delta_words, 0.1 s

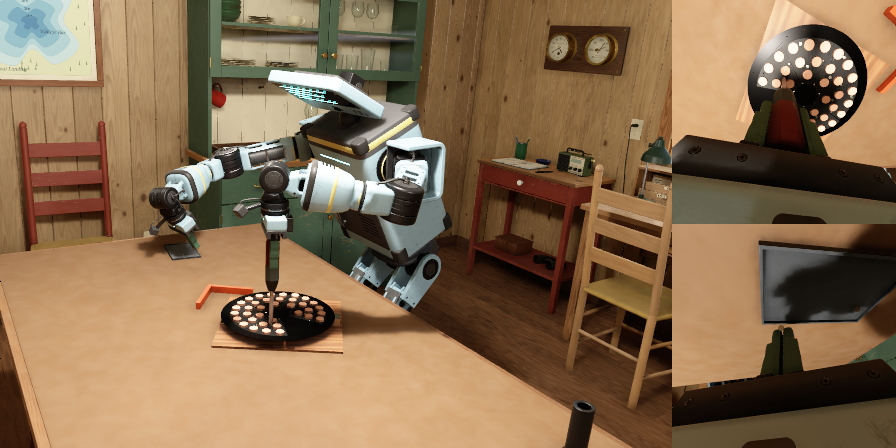R -432 679 1925, 37 85 38, -71 0 70, 2. L -123 519 1384, 0 100 0, -23 0 97, 32. Base. Camera 719, 2 29 96, 100 -6 0

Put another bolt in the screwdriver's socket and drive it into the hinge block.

R up 1 close 2 L up 1 close 32 B500500500
